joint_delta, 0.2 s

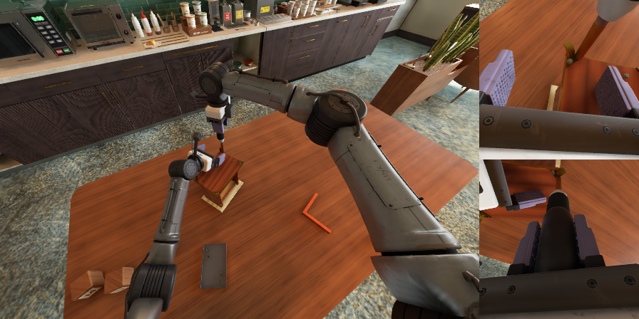R joints 96 24 -93 64 95 -91 -7, 664 -178 350, 0 1 -100, 73 -69 0, 34. L joints 42 -7 -32 68 44 -49 151, 666 -125 212, 49 -74 -46, -83 -56 0, 94. Torso joints 382. Base. Head -27 54. Camera 226 -33 762, 52 -27 -81, -45 -89 0

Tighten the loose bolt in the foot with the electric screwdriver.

R502502502504500499503466 L499501499501498500500500 B500500500 E500500
